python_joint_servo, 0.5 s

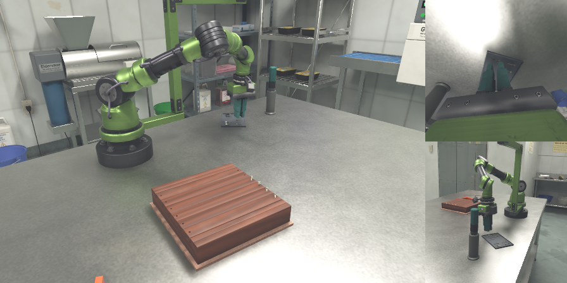R joints -37 63 73 96 -83 82 -67, 40 450 49, -8 0 -100, -22 -98 1, 11. Camera 847 -312 432, -72 56 -41, 62 78 -2
arm.servo_j([-0.646, 1.095, 1.270, 1.681, -1.445, 1.425, -1.171])
arm.gripper.move(0.011)

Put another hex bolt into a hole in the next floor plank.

arm.servo_j([-0.920, 1.137, 1.219, 1.509, -1.522, 1.518, -1.857])
